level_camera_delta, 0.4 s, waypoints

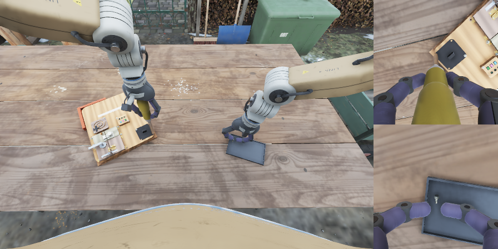R 195 583 300, -12 99 3, 96 12 -24, 12, tips 0 -14 130, 0 14 131. L -141 444 327, -1 100 -2, -98 -1 18, 22, tips 0 20 146, 0 -19 146. Base. Head 0 57. Camera 600, 0 84 54, 100 0 0

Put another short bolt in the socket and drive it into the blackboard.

R500500500500500500499t500501500i500500500 L499501501500500500485t500470485i500543473
